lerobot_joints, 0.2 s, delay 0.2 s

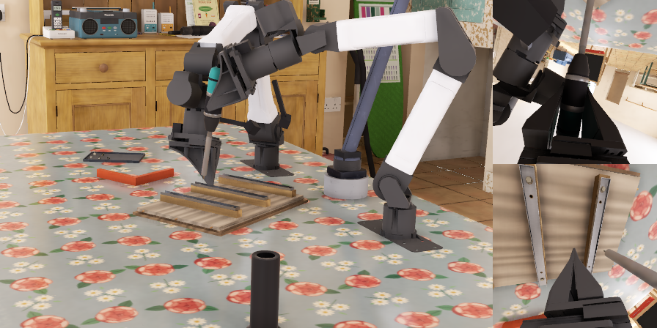R joints 42 21 94 50 88 86, 339 20 66, 17 20 -97, 66 70 26, 0. L joints 39 -23 122 15 96 9, 356 75 233, 77 -49 -40, 50 86 -10, 34. Camera 938 1542 473, -40 -89 -22, -92 40 2
{"right_j1.pos": 42.2, "right_j2.pos": 21.3, "right_j3.pos": 93.8, "right_j4.pos": 50.1, "right_j5.pos": 88.1, "right_j6.pos": 85.5, "right_grip.pos": 0, "left_j1.pos": 39.0, "left_j2.pos": -23.5, "left_j3.pos": 121.8, "left_j4.pos": 15.4, "left_j5.pos": 96.1, "left_j6.pos": 8.9, "left_grip.pos": 46}

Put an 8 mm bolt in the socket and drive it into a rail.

{"right_j1.pos": 45.3, "right_j2.pos": 23.1, "right_j3.pos": 96.2, "right_j4.pos": 46.3, "right_j5.pos": 88.2, "right_j6.pos": 91.2, "right_grip.pos": 0, "left_j1.pos": 37.0, "left_j2.pos": -25.0, "left_j3.pos": 122.1, "left_j4.pos": 23.9, "left_j5.pos": 93.2, "left_j6.pos": 3.2, "left_grip.pos": 32}
